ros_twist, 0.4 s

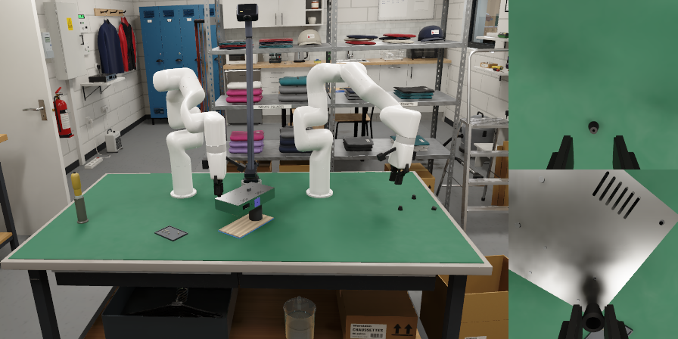R 459 -84 184, 0 -1 -100, 100 1 0, 18. L 264 635 153, 5 -17 -98, -95 -31 0, 34. Camera 2058 201 797, -94 -9 -32, -8 100 -3

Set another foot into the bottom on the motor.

right_twist: {linear: {x: 0.000, y: 0.000, z: -0.002}, angular: {x: 0.00, y: 0.00, z: 0.00}}
right_gripper: {position: 0.011}
left_twist: {linear: {x: -0.024, y: 0.060, z: -0.188}, angular: {x: 0.31, y: 0.12, z: 0.08}}
left_gripper: {position: 0.034}
